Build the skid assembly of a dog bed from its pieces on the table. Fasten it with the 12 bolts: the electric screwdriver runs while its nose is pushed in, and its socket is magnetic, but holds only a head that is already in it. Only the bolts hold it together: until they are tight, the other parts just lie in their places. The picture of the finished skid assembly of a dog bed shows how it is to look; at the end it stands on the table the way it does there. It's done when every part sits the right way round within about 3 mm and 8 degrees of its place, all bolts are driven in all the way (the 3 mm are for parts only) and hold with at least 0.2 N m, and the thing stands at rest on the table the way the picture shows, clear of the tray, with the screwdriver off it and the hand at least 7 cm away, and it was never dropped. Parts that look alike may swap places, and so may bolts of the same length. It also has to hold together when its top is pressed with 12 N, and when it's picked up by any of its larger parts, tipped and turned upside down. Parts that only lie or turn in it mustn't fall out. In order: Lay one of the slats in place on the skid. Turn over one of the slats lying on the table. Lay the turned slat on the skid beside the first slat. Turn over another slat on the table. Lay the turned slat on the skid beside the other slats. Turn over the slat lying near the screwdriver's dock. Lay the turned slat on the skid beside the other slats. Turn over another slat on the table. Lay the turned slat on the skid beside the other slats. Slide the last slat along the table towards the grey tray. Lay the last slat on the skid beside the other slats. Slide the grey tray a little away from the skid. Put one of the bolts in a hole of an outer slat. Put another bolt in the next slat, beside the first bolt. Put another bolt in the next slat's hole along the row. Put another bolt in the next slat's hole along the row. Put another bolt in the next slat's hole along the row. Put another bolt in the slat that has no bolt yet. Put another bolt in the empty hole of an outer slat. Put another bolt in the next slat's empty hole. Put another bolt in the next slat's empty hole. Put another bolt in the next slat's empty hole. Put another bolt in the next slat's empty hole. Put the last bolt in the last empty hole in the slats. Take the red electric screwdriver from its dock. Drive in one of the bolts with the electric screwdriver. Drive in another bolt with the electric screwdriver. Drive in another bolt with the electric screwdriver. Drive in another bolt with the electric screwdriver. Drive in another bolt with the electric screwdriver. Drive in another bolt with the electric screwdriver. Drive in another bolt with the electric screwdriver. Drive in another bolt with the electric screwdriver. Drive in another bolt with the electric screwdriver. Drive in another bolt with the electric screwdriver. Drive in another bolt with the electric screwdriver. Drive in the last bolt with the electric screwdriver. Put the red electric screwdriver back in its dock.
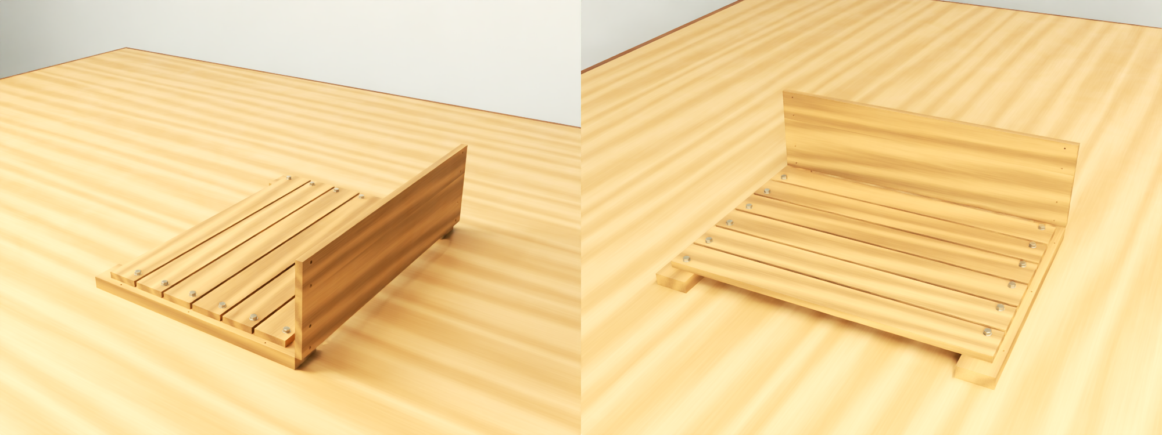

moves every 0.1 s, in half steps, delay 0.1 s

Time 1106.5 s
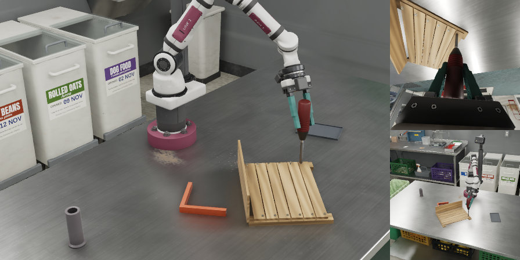C527 R578701641518587455593500537037

hold
hold
R500508500
hold
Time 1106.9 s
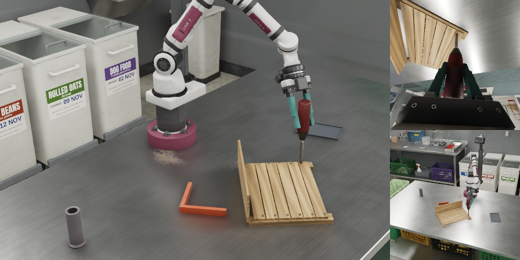C527 R578701641518587455593500537037

hold
hold
hold
hold
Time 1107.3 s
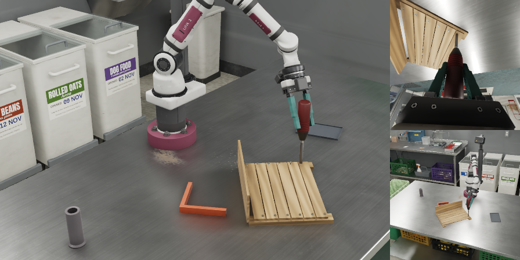C527 R578701641518587455593500537037

hold
R500508500
hold
hold
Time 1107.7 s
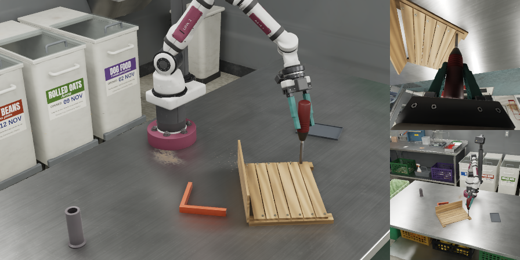C527 R578702641518587455593500537037

hold
hold
hold
hold
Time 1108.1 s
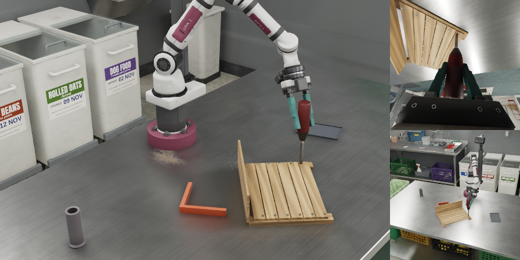C527 R578702641519587455593500538037

hold
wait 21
R500504500
R502502501
R506500501499500502500
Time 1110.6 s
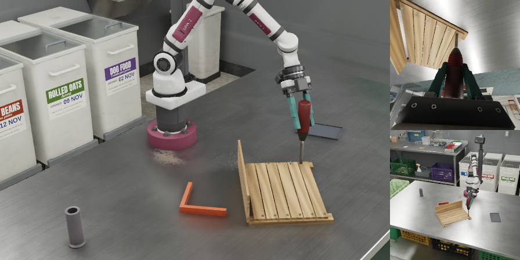C527 R578702641518587455593500537037

R513500505498500508500
R523502508495500513500
R531506511492500518500
R534506513492498523500
